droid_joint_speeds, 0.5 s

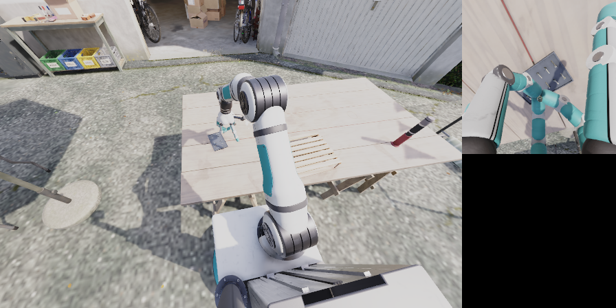R joints -7 42 83 0 54 -94, 675 78 880, 0 0 -100, -20 98 0, 0, tips 0 -8 132, 100 -33 140, 5 7 132, -5 5 131, -98 -31 141. Torso joints 637. Base. Head -11 55. Camera 14 174 1573, 57 -11 -82, -18 -98 0

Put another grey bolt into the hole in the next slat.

[0.34, -0.17, 0.24, 0.00, -0.05, -0.31, 1.00, 0.000, 0.000, 0.000, 0.000, 0.000, 0.000, 0.000, 0.000, 0.000, 0.000, 0.000, 0.000, 0.000, 0.000, 0.000, 0.000, 0.000, 0.000, 0.000, 0.00, 0.00]
